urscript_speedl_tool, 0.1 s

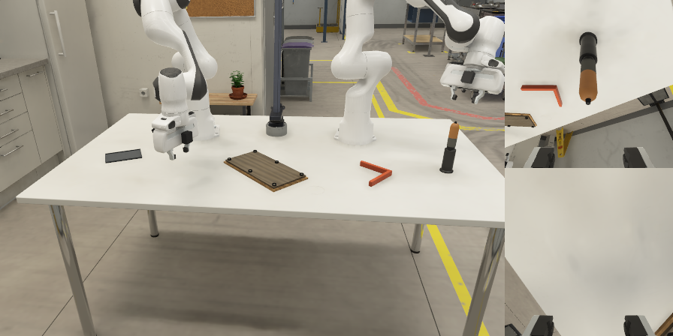R -269 549 1323, 0 100 0, 50 0 86, 60. L 739 407 1419, -35 88 -32, 67 0 -74, 58. Camera 1439, -1 42 91, 100 3 0

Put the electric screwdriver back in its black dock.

halt
